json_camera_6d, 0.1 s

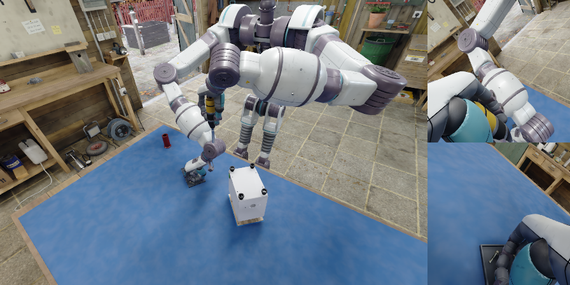R -96 206 1079, 7 78 63, -98 -6 19, 0, tips 24 50 134, 27 68 135, 8 55 93. L -5 -93 738, 5 77 63, 54 51 -66, 27, tips 22 -32 153, 34 -78 154, 9 -81 154. Base. Camera 843, -5 -77 -64
{"right": {"position": [-0.096, 0.206, 1.079], "rotation": [-0.190, 0.627, -0.755, -0.979, -0.064, 0.194], "gripper": 0.000, "thumb": [0.024, 0.050, 0.134], "index": [0.027, 0.068, 0.135], "middle": [0.008, 0.055, 0.093]}, "left": {"position": [-0.005, -0.093, 0.738], "rotation": [0.837, -0.378, 0.395, 0.544, 0.513, -0.664], "gripper": 0.027, "thumb": [0.022, -0.032, 0.153], "index": [0.034, -0.078, 0.154], "middle": [0.009, -0.081, 0.154]}, "base": [0.000, 0.000, 0.000]}

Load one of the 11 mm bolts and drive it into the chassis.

{"right": {"position": [-0.095, 0.208, 1.081], "rotation": [-0.189, 0.630, -0.754, -0.979, -0.060, 0.195], "gripper": 0.001, "thumb": [0.025, 0.051, 0.132], "index": [0.027, 0.066, 0.134], "middle": [0.009, 0.055, 0.090]}, "left": {"position": [-0.005, -0.094, 0.737], "rotation": [0.837, -0.377, 0.395, 0.544, 0.513, -0.664], "gripper": 0.012, "thumb": [0.025, -0.063, 0.143], "index": [0.031, -0.063, 0.150], "middle": [0.008, -0.064, 0.147]}, "base": [0.000, 0.000, 0.000]}
